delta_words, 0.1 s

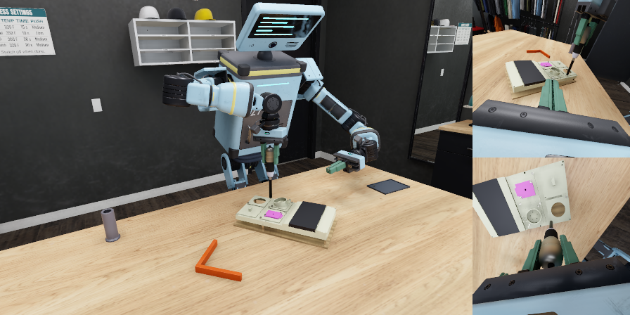R 108 333 969, 0 100 0, -89 0 47, 34. L 338 390 988, -87 19 -46, -47 0 88, 2. Base. Camera 1294, -2 31 95, 100 5 0

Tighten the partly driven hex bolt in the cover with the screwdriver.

R down 1 away 1 cw 9 close 34 L left 1 cw 1 close 2 B500500500
